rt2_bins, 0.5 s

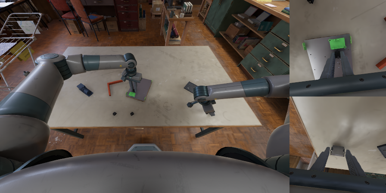R 411 -467 32, -2 -64 -77, 100 -3 0, 53. L 596 79 38, -1 -1 -100, 32 95 -1, 18. Base. Head -1 56. Camera 126 -2 649, 55 0 -84, -1 -100 0

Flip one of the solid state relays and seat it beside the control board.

0 128 128 128 128 128 128 149 128 127 126 128 128 128 222 128 128 128 128 128
